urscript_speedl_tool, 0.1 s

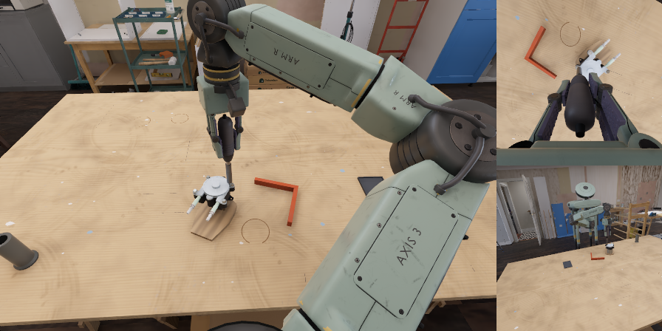R -47 330 423, 0 100 -1, -93 -1 -38, 31. Base. Camera 555, 0 68 73, 100 0 0

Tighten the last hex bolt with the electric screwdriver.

speedl(in_tool([-0.023, 0.141, -0.027, -0.01, 0.01, 0.83]), a=5)
rq_move(223)
set_base([0.000, 0.000, 0.00])
